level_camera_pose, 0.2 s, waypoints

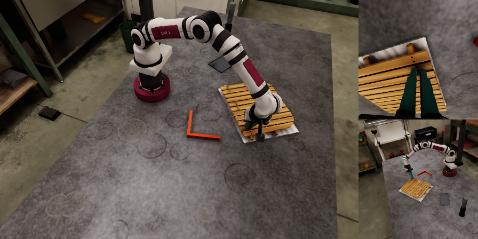R 276 692 505, 8 93 37, -98 0 20, 6. Camera 745, 0 79 61, 100 0 0
R569673376508593537402500520006

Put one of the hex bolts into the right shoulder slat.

R569673376507593537402500520004
